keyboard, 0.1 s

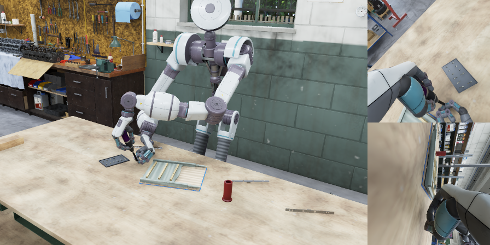R -239 827 1669, -58 55 -61, 68 -10 -73, 0, tips 25 51 133, 28 66 136, 9 54 84. L -281 702 1631, 35 90 28, 69 -44 58, 23, tips 21 -30 153, 33 -73 154, 8 -74 155. Base. Camera 1608, 1 33 94, 100 -3 0

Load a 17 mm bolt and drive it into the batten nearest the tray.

L> w1 i1 e4 j1 x15
